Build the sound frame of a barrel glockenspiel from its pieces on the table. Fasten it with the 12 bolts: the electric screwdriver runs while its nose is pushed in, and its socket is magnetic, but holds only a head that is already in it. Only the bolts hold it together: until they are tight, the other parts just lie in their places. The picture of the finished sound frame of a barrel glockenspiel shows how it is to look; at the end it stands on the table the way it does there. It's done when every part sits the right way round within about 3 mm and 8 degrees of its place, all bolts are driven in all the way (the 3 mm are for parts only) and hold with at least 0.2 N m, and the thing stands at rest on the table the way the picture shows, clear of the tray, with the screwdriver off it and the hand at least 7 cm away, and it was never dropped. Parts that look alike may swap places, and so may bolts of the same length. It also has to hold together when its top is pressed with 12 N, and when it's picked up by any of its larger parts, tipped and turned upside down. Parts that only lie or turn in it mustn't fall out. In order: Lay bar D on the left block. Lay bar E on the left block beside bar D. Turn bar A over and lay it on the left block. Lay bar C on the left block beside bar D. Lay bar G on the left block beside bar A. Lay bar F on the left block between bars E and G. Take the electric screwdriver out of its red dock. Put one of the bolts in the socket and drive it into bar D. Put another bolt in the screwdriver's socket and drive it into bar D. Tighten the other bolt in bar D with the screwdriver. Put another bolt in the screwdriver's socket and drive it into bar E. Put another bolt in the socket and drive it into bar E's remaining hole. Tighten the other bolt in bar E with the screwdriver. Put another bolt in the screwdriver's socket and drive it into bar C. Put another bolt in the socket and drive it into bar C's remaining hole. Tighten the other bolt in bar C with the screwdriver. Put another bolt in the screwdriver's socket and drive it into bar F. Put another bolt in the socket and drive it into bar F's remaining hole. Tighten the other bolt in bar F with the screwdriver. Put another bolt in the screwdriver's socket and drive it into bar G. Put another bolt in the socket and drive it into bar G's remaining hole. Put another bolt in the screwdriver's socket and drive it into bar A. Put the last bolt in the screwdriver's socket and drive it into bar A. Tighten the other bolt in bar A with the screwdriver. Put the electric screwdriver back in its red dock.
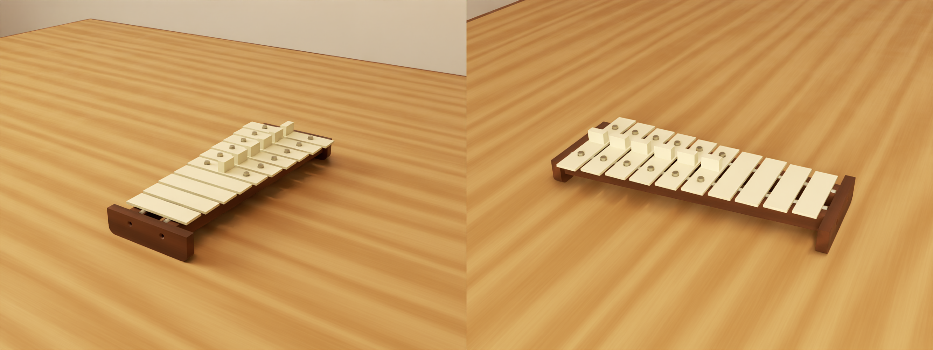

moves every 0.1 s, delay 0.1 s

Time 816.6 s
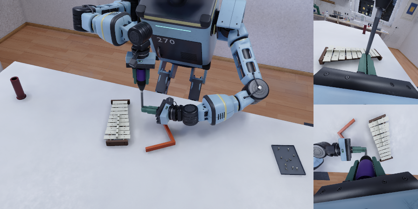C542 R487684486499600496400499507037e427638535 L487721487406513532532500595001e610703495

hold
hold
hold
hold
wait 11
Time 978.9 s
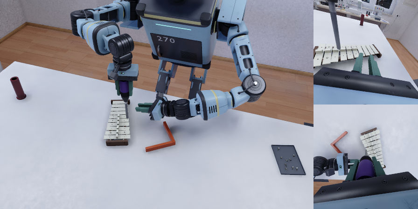C542 R469690471499600496400499507037e425644535 L477724495415535538542502591017e595687485

R497514496 L465508525491508482500
R499510499 L468507523492508483500
R500504500 L474505518493506487500
R500504501 L481508515495505490500
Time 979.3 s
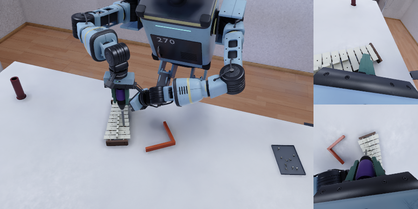C542 R467696469499600496400499507037e425646535 L461727505432560542553500585000e571672482

R501502500 L489510509497503494500
R501502500 L496513504
L500512501
L500509500500500500500
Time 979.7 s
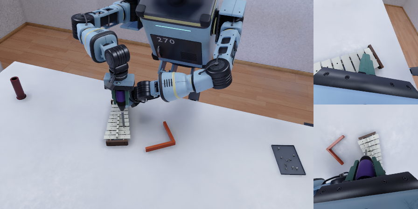C542 R467698469499600496400499507037e425647535 L457732509438567542556499583000e564672484

L499507500
L500508501
L501509501
L502509500
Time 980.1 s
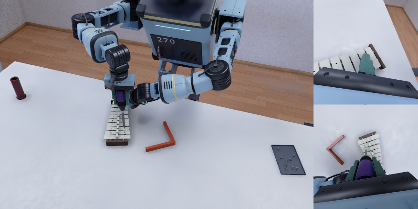C542 R467698469499600496400499507037e425647535 L457733509438566542556500583000e564673484

hold
hold
hold
hold
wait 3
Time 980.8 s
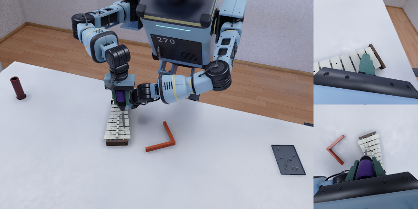C542 R467698469499600496400499507037e425647535 L457733508437566542556500583000e564674484

hold
hold
hold
hold
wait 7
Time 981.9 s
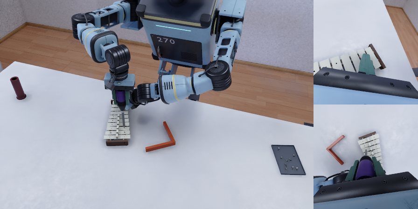C542 R467698469499600496400499507037e425647535 L457733508437566542556500583000e564674484

hold
hold
hold
hold
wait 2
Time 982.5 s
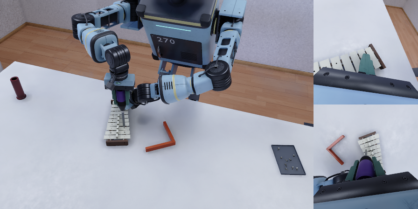C542 R467698469499600496400499507037e425647535 L457733508437566542556500583000e564674484

hold
hold
hold
hold
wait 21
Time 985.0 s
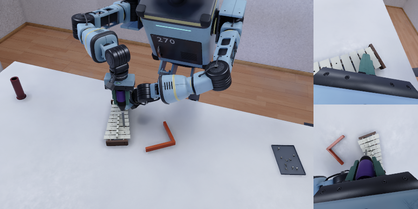C542 R467698469499600496400499507037e425647535 L457733508437566542556500583000e564674484

hold
hold
hold
hold
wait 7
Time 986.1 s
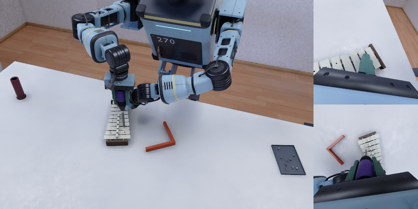C542 R467698469499600496400499507037e425647535 L457733508437566542556500583000e564674484

R499501500
R500503499
R500503499
hold
hold
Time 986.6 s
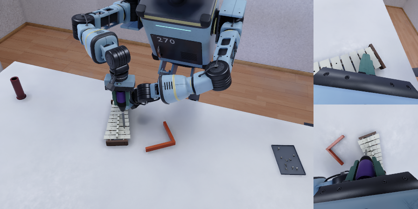C542 R468699469499600496400499507037e425647535 L457733508437566542556500583000e564674484

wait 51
R500501500
hold
R499501500
hold
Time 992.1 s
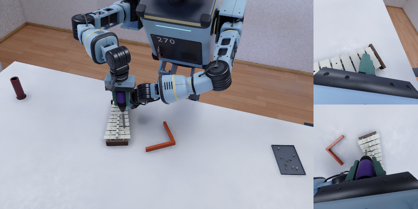C542 R468699469499600496400499507037e424647535 L457733508437566542556500583000e564674484

R499500501
hold
R500500501
R500501500
